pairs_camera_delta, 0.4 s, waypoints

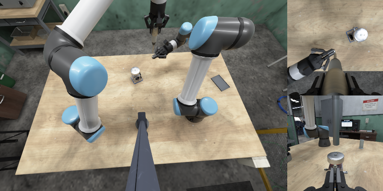R 91 -315 838, -84 53 -7, -52 -78 34, 2. L 69 -392 624, -1 37 93, -100 6 -3, 37. Camera 839, 0 -38 -92

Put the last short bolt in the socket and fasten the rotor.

R: position x=-3 y=-1 z=+0 rotation rx=-0.1 ry=-0.8 rz=+0.7 grip=-2 | L: position x=+0 y=+0 z=-1 grip=-9
